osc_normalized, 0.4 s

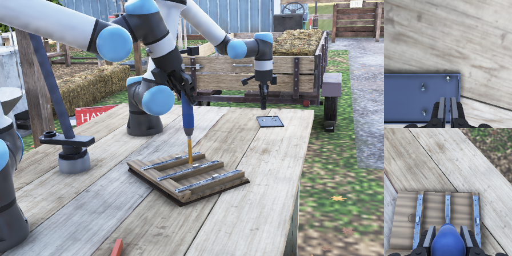R 406 -9 257, 26 35 -90, 80 -59 1, 31. L 507 674 70, 0 0 -100, -30 95 0, 6. Camera 804 -1100 524, -32 90 -30, 95 32 -5

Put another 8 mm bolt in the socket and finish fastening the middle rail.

[0.000, 0.000, 0.000, 0.000, 0.000, 0.000, 1.00, -0.024, -0.007, -0.057, 0.002, -0.002, -0.015, 0.82]
